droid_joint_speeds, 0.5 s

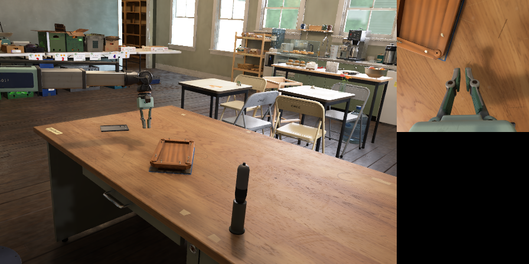R joints 14 88 156 156 -18 -91 -79, 773 -249 100, -11 -28 -95, -91 42 -2, 11. Torso joints 610. Base. Camera -148 -1502 578, 68 66 -31, 71 -70 6

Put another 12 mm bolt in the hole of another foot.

[-0.34, -0.07, 0.019, 0.019, -0.17, -0.20, 0.44, 0.89, 0.000, 0.000, 0.000, 0.000]
